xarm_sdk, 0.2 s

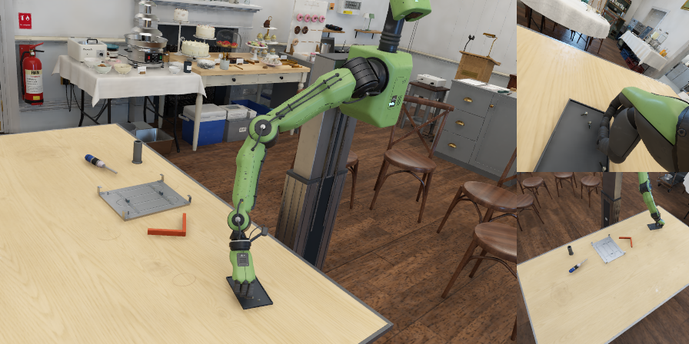R 135 -594 772, 3 4 -100, 84 -54 0, 0, tips 18 39 106, 20 51 108, 7 44 65, -10 42 57. Base. Camera 860 -1416 1657, -62 68 -40, 68 71 15
arm.set_servo_cartesian([134.8, -594.2, 772.1, 179.8, -3.0, 57.3])
arm.set_gripper_position(0)
arm.move_thumb(17.7, 38.6, 106.0)
arm.move_index(19.7, 51.3, 107.8)
arm.move_middle(6.7, 44.1, 64.9)
arm.move_ring(-10.0, 42.3, 57.3)
base.move(0.0, 0.0, 0.0)

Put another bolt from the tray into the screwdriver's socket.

arm.set_servo_cartesian([133.9, -593.8, 775.8, 180.3, -3.1, 57.2])
arm.move_thumb(18.5, 41.7, 104.2)
arm.move_index(20.2, 48.4, 105.9)
arm.move_middle(6.7, 44.1, 65.2)
arm.move_ring(-10.0, 41.5, 58.1)
base.move(0.2, 0.0, 0.0)
